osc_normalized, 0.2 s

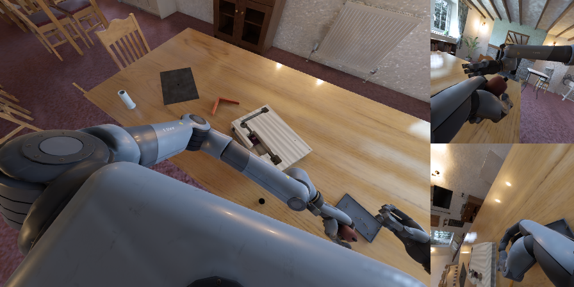R 325 -455 142, 35 94 1, 77 -29 -56, 0, tips 18 39 107, 24 50 109, 6 43 72, -13 41 64. L 182 -344 116, -76 -38 -53, -37 92 -13, 0, tips 38 -59 105, 24 -37 70, 6 -36 69, -13 -33 63. Base. Head 21 62. Camera 110 22 647, 44 17 -88, 36 -93 0

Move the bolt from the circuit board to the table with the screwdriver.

[0.000, 0.000, 0.000, 0.000, 0.000, 0.000, 1.00, 0.000, 0.000, 0.000, 0.000, 0.000, 0.000, 0.000, 0.000, 0.000, 0.000, 0.000, 0.000, -0.007, 0.003, -0.003, 0.000, 0.000, 0.000, 1.00, 0.000, 0.000, 0.000, 0.000, 0.000, 0.000, 0.000, 0.000, 0.000, 0.000, 0.000, 0.000, 0.000, 0.000, 0.000, 0.000, 0.000]
